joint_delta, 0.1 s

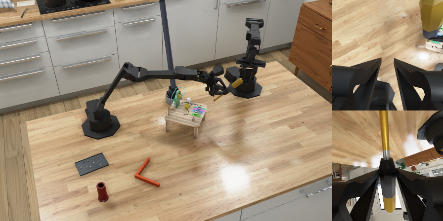R joints 68 33 58 9 32 1, 303 170 231, 24 81 -54, -91 38 18, 28. L joints 33 -22 105 4 83 2, 296 300 266, 17 -19 -97, -53 -85 7, 23. Camera 1589 -671 1310, -73 28 -63, 37 93 -1

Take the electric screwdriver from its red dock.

R500500500500500500495 L496487532582443537501
